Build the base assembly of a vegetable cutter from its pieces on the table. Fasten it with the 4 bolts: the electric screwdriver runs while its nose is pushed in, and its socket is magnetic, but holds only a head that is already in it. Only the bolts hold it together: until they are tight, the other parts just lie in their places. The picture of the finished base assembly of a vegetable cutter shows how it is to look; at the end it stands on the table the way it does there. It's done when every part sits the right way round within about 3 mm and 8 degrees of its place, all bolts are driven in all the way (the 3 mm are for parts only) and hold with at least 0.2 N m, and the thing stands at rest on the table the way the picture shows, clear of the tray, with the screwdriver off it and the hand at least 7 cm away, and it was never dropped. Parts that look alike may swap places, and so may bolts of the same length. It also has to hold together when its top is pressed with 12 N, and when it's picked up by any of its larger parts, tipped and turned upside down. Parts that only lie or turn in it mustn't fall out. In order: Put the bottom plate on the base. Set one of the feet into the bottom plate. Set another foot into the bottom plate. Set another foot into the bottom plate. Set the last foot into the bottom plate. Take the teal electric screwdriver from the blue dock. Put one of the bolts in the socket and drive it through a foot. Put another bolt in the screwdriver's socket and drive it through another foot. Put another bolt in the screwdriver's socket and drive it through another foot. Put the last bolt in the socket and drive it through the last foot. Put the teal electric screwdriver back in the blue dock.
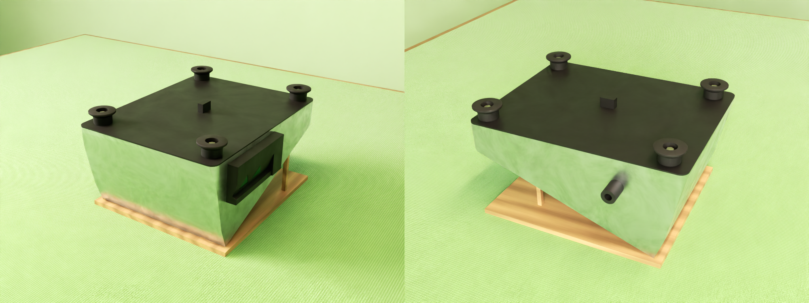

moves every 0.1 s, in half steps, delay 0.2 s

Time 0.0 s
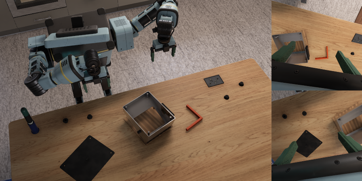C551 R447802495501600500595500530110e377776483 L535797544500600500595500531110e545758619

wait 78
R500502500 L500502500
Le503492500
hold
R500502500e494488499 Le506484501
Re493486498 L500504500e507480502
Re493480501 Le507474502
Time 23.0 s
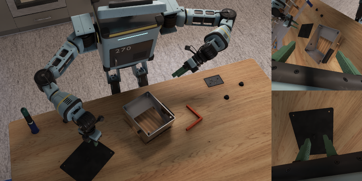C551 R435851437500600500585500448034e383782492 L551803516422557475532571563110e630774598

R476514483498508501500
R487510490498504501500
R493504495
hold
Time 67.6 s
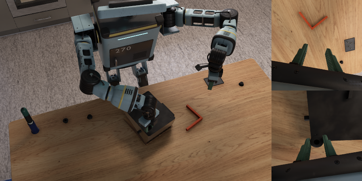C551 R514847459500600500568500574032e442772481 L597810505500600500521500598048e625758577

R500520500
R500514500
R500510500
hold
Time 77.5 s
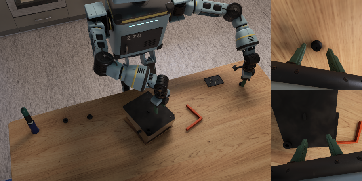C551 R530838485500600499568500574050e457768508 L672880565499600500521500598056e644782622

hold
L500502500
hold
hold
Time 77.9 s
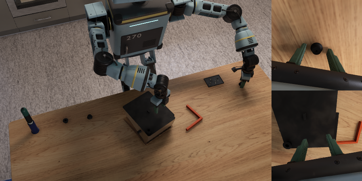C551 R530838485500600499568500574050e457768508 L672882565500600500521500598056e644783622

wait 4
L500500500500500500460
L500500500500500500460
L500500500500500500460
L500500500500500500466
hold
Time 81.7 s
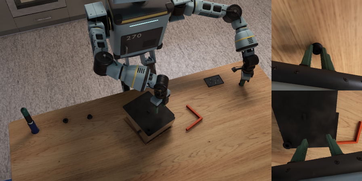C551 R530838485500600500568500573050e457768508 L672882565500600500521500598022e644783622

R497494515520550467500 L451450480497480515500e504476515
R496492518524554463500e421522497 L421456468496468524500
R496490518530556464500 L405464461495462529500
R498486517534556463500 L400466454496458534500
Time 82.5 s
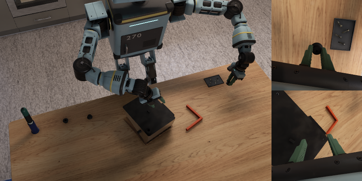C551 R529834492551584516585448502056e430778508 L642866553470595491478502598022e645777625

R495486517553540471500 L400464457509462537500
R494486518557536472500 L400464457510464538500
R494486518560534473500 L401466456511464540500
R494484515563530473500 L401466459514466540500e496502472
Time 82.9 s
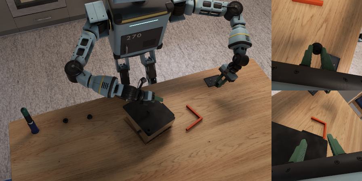C551 R528831496575562524565439454056e417787512 L620858543449585484452487587022e645778622

R492484516564524475500 L400464457517468540500
R492484516564520475500 L401462456519470541500
R492486516565516476500e485570535 L401466459521472542500
R493484513561510477500e491576540 L402462457521474542500
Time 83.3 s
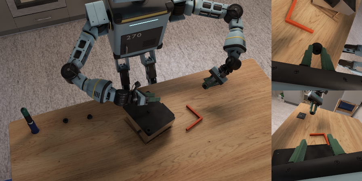C551 R526828500590533529540460418056e410798518 L598850534431569478439461569022e644779616

R493488511548506483500e499566537 L404462459524476543500
R493490508533502487500 L404460456525478541500
R497494505524500491500e506532521 L404460456525480541500e483518452
R500496503515500493500 L404460459526482543500
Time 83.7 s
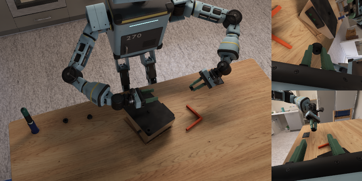C551 R524825503595505530530494405056e407814528 L574841523415546474447428545022e641784605

L406460459528486544500
L406462459528488544500
L408460458529490543500
L412462460528492542500
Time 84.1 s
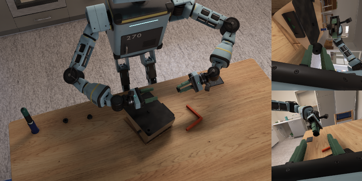C551 R524824503595500530530499405056e408817529 L555833515408526471467409525022e637788597

R498502501501500502500 L430470469522494534500
L449478477517496525500
R500500500500500500500 L465484485511498517500e481512476
L477490490509500511500
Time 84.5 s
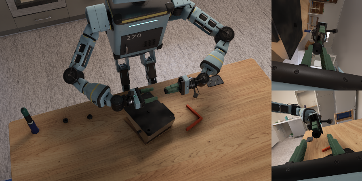C551 R524824503595501530530500405056e408817529 L538826508405505470493400505022e630797588

L489496496
hold
hold
hold
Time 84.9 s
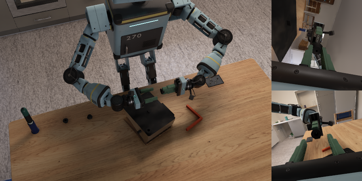C551 R524824503595500530530500405056e408817529 L534824506405500469500400500022e627799584

R500500500
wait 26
R511500504e508508504
R527500512e522520505
R535502515
R534502514
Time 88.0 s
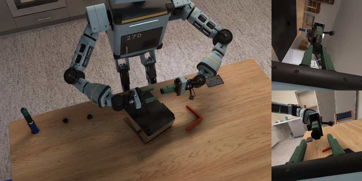C551 R526824504595500530530500405056e409818530 L534824506405500470500400500022e627799584

R529500510
R525498509
R519498505
R514500504
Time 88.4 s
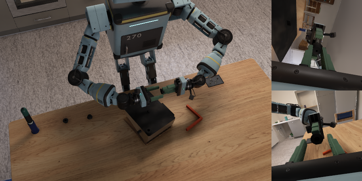C551 R533824506595500530530500405056e414821529 L534824506405500470500400500022e627799584

R510502503
hold
R500500500
R497500500500500500460
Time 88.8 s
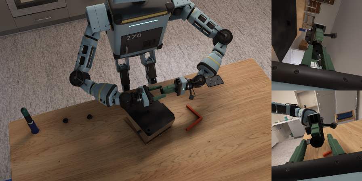C551 R536824507595500530530500405056e416821529 L534824506405500470500400500022e627799584

R500500500500500500460
R500500500500500500460
R500500500500500500460
hold
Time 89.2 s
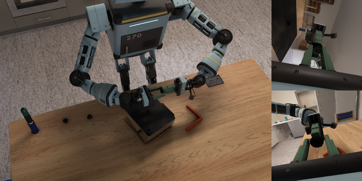C551 R535824507595500530530500405034e416821529 L534824506405500470500400500022e627799584

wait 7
L500500500500500500526
hold
hold
hold
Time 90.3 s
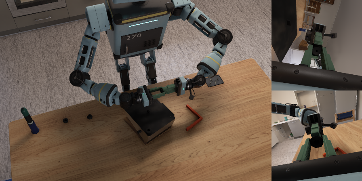C551 R535824507595500530530500405032e416821529 L534824506405500470500400500030e626799584

hold
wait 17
R494500499497500502500 L507500502
R477506500487500510500 L529500508
R465512505475498520500 L551498516500500497500
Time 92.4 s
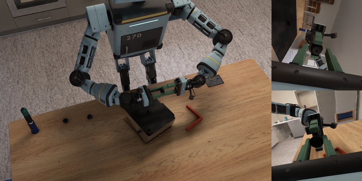C551 R535824507595501530530500405032e416821529 L534824506405500470500400500048e626799584

R468518515459494532500 L564498523503500490500
R476522524448490541500 L571496525507500477500
R478526527446488545500 L584492528514502456500e544412539
R477526526448484547500 L596486531520502441500e540396545
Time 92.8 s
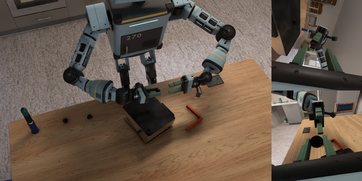C551 R529827509592525529534483408032e409813526 L545824510405506469494400498048e631796589

R477524526449478548500 L603484536523500433500e532398546
R477522523450474547500 L605482536524500430500e519408541
R476524524454472549500 L609484534524500430500
R476520524457468549500 L610480533524500430500
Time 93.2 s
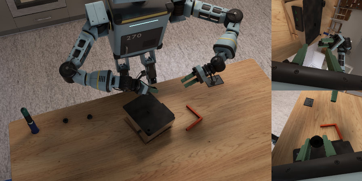C551 R524833515572565523555465424032e408795517 L566821517418550474452413485048e640775599

R475522523461466551500 L610480536524500430500
R475518523464464551500 L610476536524500430500
R475514523470464552500e585452476 L611474534522500431500e487438500
R478510520476468547500 L604476532520500438500
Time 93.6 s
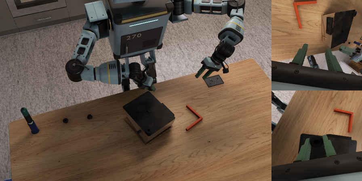C551 R519837520538592512583472452032e419784511 L590816524454587485417451473048e641759605

R481508515485474535500 L580480526518500452500
R487504510491482525500 L554484516514502466500
R492502506494490515500 L532490508508502478500
R497502505497494510500 L518494506504500486500
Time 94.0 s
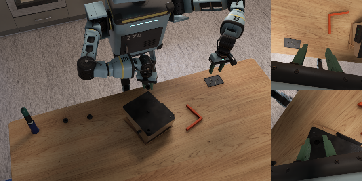C551 R514840524507600502597494475032e435775507 L610811530492600497405491469048e639748605

L508498504
hold
R500500500500500500500
hold
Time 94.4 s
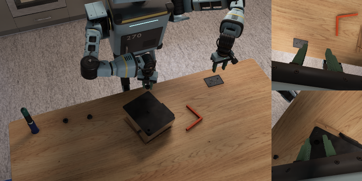C551 R514840525500600500598500479032e440774507 L614810531500600500405500469048e638746604

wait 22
R500504500
R498522501
R498540501
R500546500
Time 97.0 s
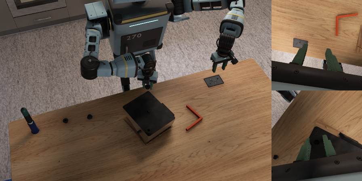C551 R514841525500600500598500479032e440775507 L614810531500600500405500469048e638746604

R500542500
R500532500e504510502
R500522500
R502514499
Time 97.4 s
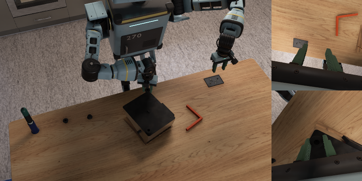C551 R514849525500600500598500479032e440780507 L614810531500600500405500469048e638746604

R498512501
R498508501
R500502500500500500518
hold
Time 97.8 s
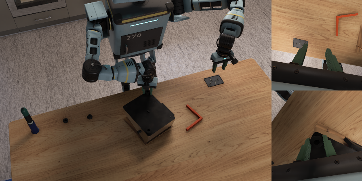C551 R514853525500600500598500479032e440781507 L614810531500600500405500469048e638746604

hold
hold
hold
hold
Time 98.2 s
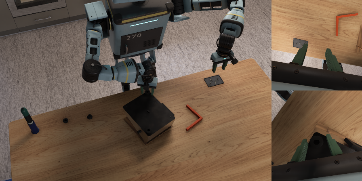C551 R514853525500600500598500479050e441781507 L614810531500600500405500469048e638746604

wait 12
R497482500
R493458498500500500506
R471448492
R442454485
R417464479
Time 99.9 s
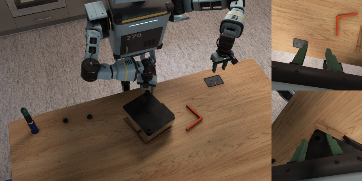C551 R512847525501600500598499479056e439779507 L614810531500600500405500469048e638746604

R407470476e398472517
R402474476
R400478477
R399486475
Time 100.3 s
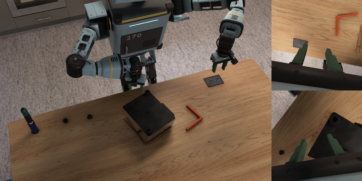C551 R494840520501600500598499479056e421773509 L613810531500600500405500469048e638746604

R398490474
R398498474
R399504475e411496565
R402516476
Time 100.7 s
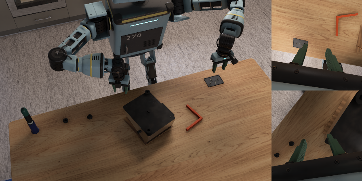C551 R472836515501600500598499479056e398771519 L614810531500600500405500469048e638746604

R403528475
R407546476
R416556477
R424568481
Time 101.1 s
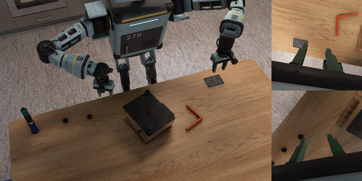C551 R450841510501600500598499479056e380772534 L614811531500600500405500469048e638746604

R429576482
R435576483
R440570486
R453556489
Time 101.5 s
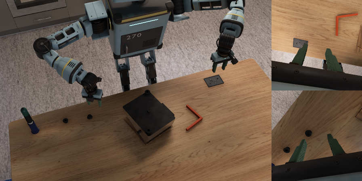C551 R433857506500600500598500479056e373775544 L614810531500600500405500469048e638746604

R467538493
R479524496
R488514497
R493508498
